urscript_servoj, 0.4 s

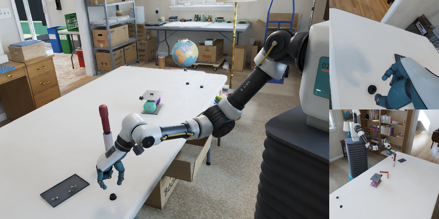R joints 22 25 81 17 -66 12, 549 -431 62, 0 0 -100, 97 -25 0, 20, tips 15 22 124, 15 72 126, 7 44 74, -10 40 66, -21 39 59. Torso joints 357. Base. Camera 806 277 682, -52 -74 -43, -81 59 -4
servoj([0.3782, 0.4402, 1.4184, 0.2979, -1.1474, 0.2014])
rq_move(201)
set_thumb([0.015, 0.022, 0.124])
set_index([0.015, 0.072, 0.126])
set_middle([0.007, 0.044, 0.074])
set_ring([-0.010, 0.040, 0.066])
set_little([-0.021, 0.039, 0.059])
set_torso([0.357])
set_base([0.000, 0.000, 0.0000])

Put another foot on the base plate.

rq_move(27)
set_thumb([0.016, -0.010, 0.124])
set_index([0.022, 0.104, 0.124])
set_middle([0.005, 0.098, 0.125])
